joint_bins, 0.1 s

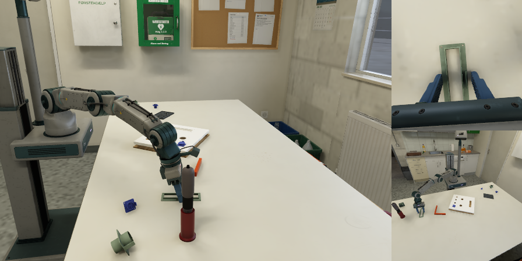R joints 50 77 -8 26 19 67 -48, 572 -577 17, 26 -4 -97, -15 -99 0, 53. Torso joints 430. Base. Camera 452 -1444 569, 18 92 -34, 98 -18 2

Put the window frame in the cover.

128 128 128 128 128 128 128 30 128 128 128 128
